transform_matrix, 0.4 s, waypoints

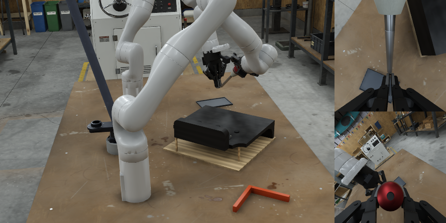R 509 191 242, -3 93 -36, 79 -20 -58, 37. L 432 313 136, 16 -17 -97, -81 -58 -3, 2. Camera 100 -1606 814, 5 92 -38, 100 -7 -4
right matrix: 0.617 0.787 -0.028 0.509 0.300 -0.202 0.932 0.191 0.728 -0.584 -0.361 0.242; gripper: 0.037
left matrix: 0.557 -0.815 0.160 0.432 -0.797 -0.579 -0.173 0.313 0.234 -0.032 -0.972 0.136; gripper: 0.002

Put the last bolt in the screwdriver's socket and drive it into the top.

right matrix: 0.618 0.786 -0.029 0.508 0.299 -0.200 0.933 0.192 0.727 -0.585 -0.358 0.241; gripper: 0.027
left matrix: 0.519 -0.849 0.098 0.436 -0.823 -0.527 -0.211 0.314 0.231 0.029 -0.973 0.138; gripper: 0.001
